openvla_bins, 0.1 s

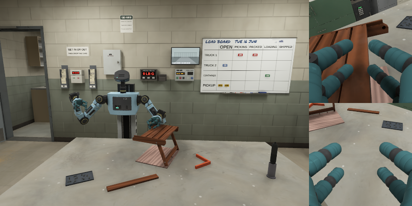R -629 38 1591, 62 46 -64, -76 11 -65, 45, tips 18 -31 131, 19 31 131, -19 31 131, -19 -31 131. L -21 168 1360, -35 34 -88, -89 19 42, 18, tips 19 17 131, 19 -17 131, -19 -17 131, -19 17 131. Base. Camera 625, 0 -98 -18

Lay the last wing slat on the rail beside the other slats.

128 128 128 128 128 128 104 128 128 128 128 128 128 128 128 128 128 128 128 128 121 128 128 128 128 54 128 126 128 128 130 128 128 131 128 128 126 128 128 128 128
